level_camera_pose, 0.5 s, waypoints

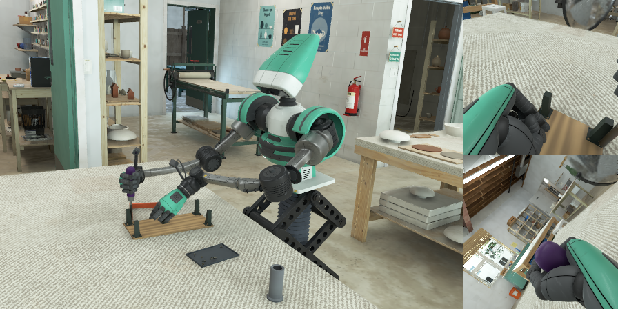R -304 495 1470, 68 -12 -72, -73 -8 -68, 0, tips 36 62 103, 20 35 71, 5 36 68, -9 32 63, -22 31 60. L -256 622 1444, -61 77 19, 29 0 96, 0, tips 21 -44 81, 17 -47 124, 6 -43 74, -10 -40 66, -22 -39 60. Base. Camera 686, 1 25 97, 100 -5 0
R424624617568488428427492432000t500500500i500500500m500500500r500500500l500500500 L436655611439577519529500596000t500500500i500500500m500500500r500500500l500500500 B500500500

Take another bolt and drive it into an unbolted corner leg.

R424624618568489428427491432000t498503499i501510483m501509488r498512492l500511489 Li500498501
